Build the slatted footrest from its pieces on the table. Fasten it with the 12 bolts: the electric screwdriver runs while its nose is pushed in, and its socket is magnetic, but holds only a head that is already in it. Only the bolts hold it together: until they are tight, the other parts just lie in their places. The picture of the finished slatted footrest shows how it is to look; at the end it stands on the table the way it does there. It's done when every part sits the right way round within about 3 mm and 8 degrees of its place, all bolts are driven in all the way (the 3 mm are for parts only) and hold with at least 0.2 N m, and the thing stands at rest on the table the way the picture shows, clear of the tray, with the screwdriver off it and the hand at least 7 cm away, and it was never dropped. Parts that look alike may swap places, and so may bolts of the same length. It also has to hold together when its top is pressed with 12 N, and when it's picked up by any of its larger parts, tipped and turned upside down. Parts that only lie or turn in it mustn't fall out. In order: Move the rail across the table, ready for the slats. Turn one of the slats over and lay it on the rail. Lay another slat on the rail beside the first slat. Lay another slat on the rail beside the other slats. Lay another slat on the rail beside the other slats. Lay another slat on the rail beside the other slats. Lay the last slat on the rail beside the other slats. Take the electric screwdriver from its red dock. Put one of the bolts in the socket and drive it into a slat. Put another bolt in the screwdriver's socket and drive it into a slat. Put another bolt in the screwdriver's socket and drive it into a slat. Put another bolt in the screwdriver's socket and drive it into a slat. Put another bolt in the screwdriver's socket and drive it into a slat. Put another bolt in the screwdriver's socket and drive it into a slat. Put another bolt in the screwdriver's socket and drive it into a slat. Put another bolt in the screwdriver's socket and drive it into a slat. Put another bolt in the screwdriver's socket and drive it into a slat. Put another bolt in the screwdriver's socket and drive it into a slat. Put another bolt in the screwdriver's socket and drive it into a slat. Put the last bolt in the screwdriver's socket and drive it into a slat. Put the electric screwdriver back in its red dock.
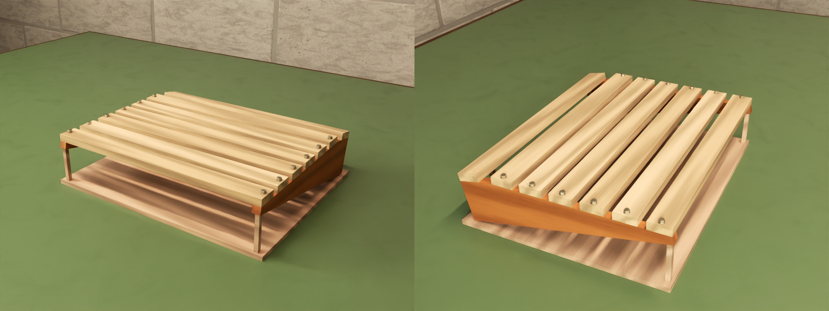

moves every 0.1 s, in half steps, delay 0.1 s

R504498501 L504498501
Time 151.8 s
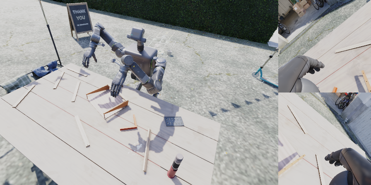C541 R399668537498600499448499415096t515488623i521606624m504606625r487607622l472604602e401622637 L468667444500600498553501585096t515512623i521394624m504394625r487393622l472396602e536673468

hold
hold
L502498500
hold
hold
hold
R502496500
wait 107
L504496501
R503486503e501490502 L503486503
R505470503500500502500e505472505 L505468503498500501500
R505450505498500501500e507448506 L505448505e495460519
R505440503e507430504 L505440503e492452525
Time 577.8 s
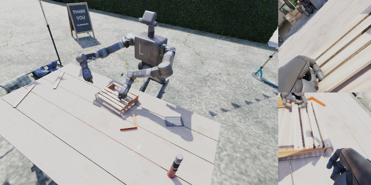C541 R399708526518596519526514404028t516517607i516576607m506543574r490540566l479539560e413674607 L473721483500600492564506577015t517475606i517433608m506456570r490459563l478460557e555639480

L510496494t500500499i500499500m500500501
L510498492t500499500m500500503r500500502l500500501e504494499
L510498492i500499500l500500502
L508498494m500500503
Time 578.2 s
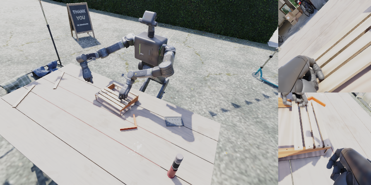C541 R399708526518596519526514404028t516517607i516576607m506543574r490540566l479539560e413674607 L474721481500600492564506577015t517475606i517432608m506456572r490459564l478460558e557638480

L510498494r500501501
L510498492
L510498492
L508498492
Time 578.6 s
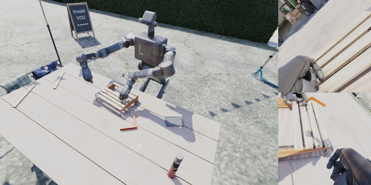C541 R399708526518597519526514404028t516517607i516576607m506543574r490540566l479539560e413674607 L476721480500600492564506577015t517475606i517432608m506456574r490460565l478460559e559638480

L505498497
L501498502l501501501
L500498510r500500501
L499500512
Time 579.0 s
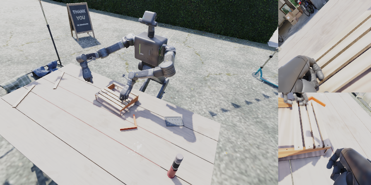C541 R399708526518597519526514404028t516517607i516576607m506543574r490540566l479539560e413674607 L476721480500600492564506577015t517475606i517432608m506456574r490460565l479461559e559638479

L497498512
L495498511
L495498511
L494498509
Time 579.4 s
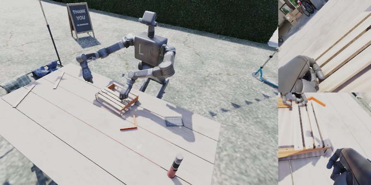C541 R399708526518597519526514404028t516517607i516576607m506543574r490540566l479539560e413674607 L475721482500600492564506577015t517475606i517432608m506456574r490460566l479461560e558639480

L494496509
L494496507
L496498507
L496500507
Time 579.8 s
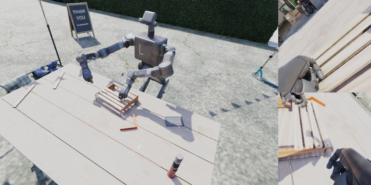C541 R399708526518596519526514404028t516517607i516576607m506543574r490540566l479539560e413674607 L474721483500600492564506577015t517475606i517432608m506456574r490460566l479461560e556639480

L496500507
L499498504
hold
hold
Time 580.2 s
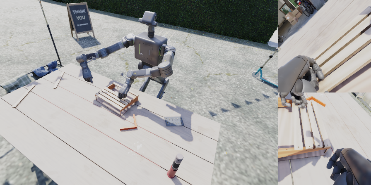C541 R399708526518597519526514404028t516517607i516576607m506543574r490540566l479539560e413674607 L473721484500600492564506577015t517475606i517432608m506456574r490460566l479461560e555639480

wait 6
Lt500503500i499497500
Lt500504500i499496500
hold
hold
hold
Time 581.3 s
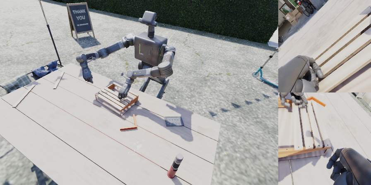C541 R399708526518596519526514404028t516517607i516576607m506543574r490540566l479539560e413674607 L473721484500600492564506577021t517478606i517428608m506456574r490460566l479461560e555639480

L502494500
L502488500
L504478499e502482500
L509470496502500500500
L522466487506504500500
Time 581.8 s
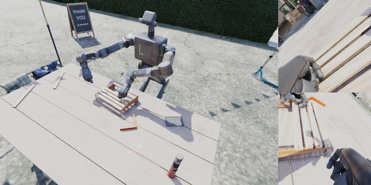C541 R399708526518596519526514404028t516517607i516576607m506543574r490540566l479539560e413674607 L473718484500600492564506577021t517479606i517428608m506456574r490460566l479461560e556636480

L539464477510506500500
L561470464515510500500
L578478453519512499500e605476493
L588484446523516498500
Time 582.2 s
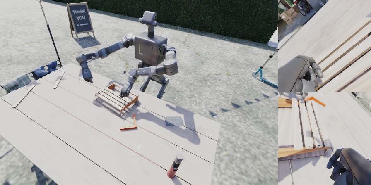C541 R399708526518596519526514404028t516517607i516576607m506543574r490540566l479539560e413674607 L481712479500600500567500574021t517479606i517428608m506456574r490460566l479461560e572632478

L593484443525516498500
L596486446525516498500
L596488448525516498500e597496518
Re498498500 L584488453523514500500
